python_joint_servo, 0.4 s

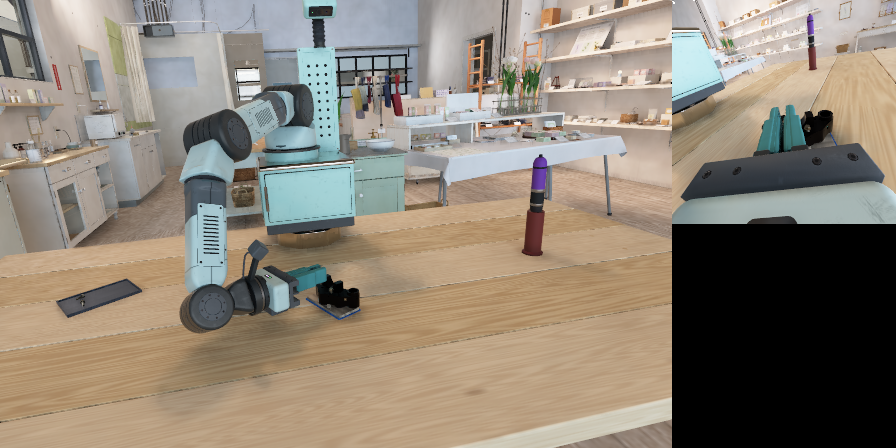R joints 29 92 15 57 33 106 29, 427 -38 69, -45 89 -4, 89 45 -1, 8. Camera 1149 -133 392, -94 18 -29, 20 98 -6
arm.servo_j([0.509, 1.613, 0.268, 0.991, 0.568, 1.844, 0.514])
arm.gripper.move(0.008)

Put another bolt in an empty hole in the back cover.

arm.servo_j([0.505, 1.627, 0.267, 0.980, 0.567, 1.841, 0.511])
arm.gripper.move(0.005)
